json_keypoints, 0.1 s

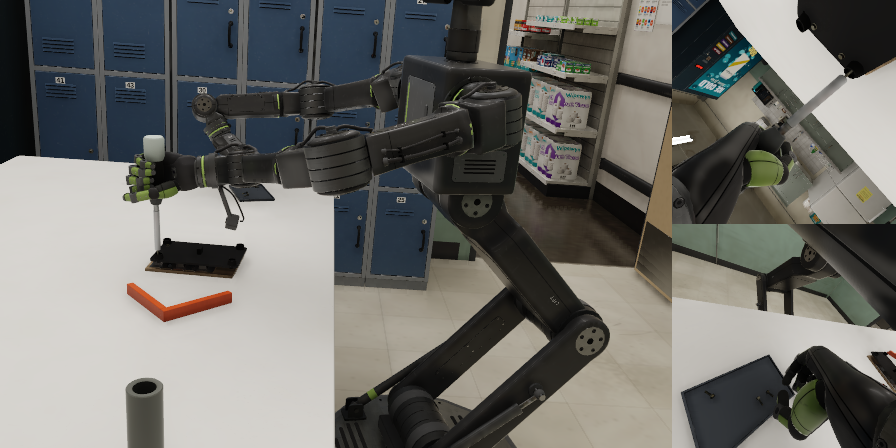R 410 -443 40, -13 -11 -99, -65 76 0, 0, tips 17 36 106, 19 58 108, 6 44 74, -10 40 66, -22 39 59. L 672 81 168, 86 51 -6, -50 86 14, 0, tips 34 -65 102, 20 -38 68, 6 -37 68, -9 -32 64, -21 -30 62. Base. Camera 553 1269 507, -22 -92 -31, -98 21 7
{"right": {"points": [426.2, -429.9, 158.7, 417.0, -450.4, 40.4, 403.8, -434.9, 40.5], "thumb": [17.4, 35.6, 106.3], "index": [18.6, 58.4, 107.6], "middle": [6.4, 43.5, 74.4], "ring": [-9.6, 39.9, 66.2], "little": [-21.5, 38.8, 59.3]}, "left": {"points": [568.8, 20.2, 175.3, 666.7, 90.0, 169.7, 676.7, 72.9, 167.0], "thumb": [34.4, -65.3, 101.8], "index": [20.0, -38.3, 68.1], "middle": [5.5, -36.7, 68.1], "ring": [-9.1, -31.7, 64.5], "little": [-21.4, -30.0, 62.5]}, "base": [0.0, 0.0, 0.000]}

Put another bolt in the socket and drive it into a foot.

{"right": {"points": [426.1, -430.0, 158.8, 417.0, -450.7, 40.5, 403.7, -435.0, 40.6], "thumb": [17.5, 36.2, 106.4], "index": [18.5, 57.8, 107.6], "middle": [6.2, 43.6, 73.8], "ring": [-9.6, 40.0, 66.3], "little": [-21.3, 39.6, 59.1]}, "left": {"points": [568.0, 21.0, 177.2, 665.9, 90.9, 171.4, 675.9, 73.8, 168.8], "thumb": [33.8, -68.5, 99.7], "index": [21.9, -45.3, 55.1], "middle": [5.7, -42.7, 57.1], "ring": [-10.3, -42.5, 51.9], "little": [-21.9, -41.0, 48.6]}}
